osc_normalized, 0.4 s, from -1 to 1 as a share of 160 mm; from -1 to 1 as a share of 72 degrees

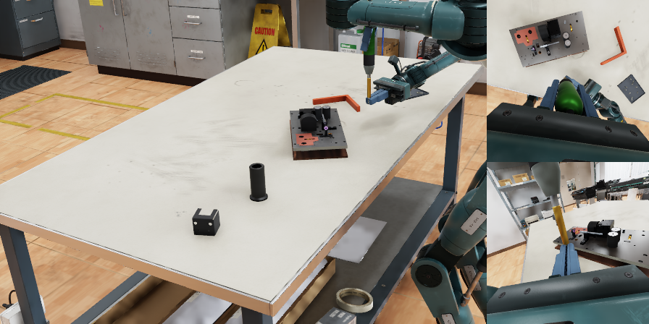R 407 -69 108, 34 94 -11, 94 -34 0, 2. L 419 -59 283, 24 1 -97, 6 -100 0, 34. Base. Camera -280 1661 776, 51 -75 -42, -84 -53 -7

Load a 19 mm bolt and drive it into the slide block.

[-0.001, -0.006, -0.002, -0.002, 0.002, 0.001, 0.70, 0.001, 0.000, 0.005, 0.000, 0.000, 0.000, 1.00, 0.000, 0.000, 0.000]
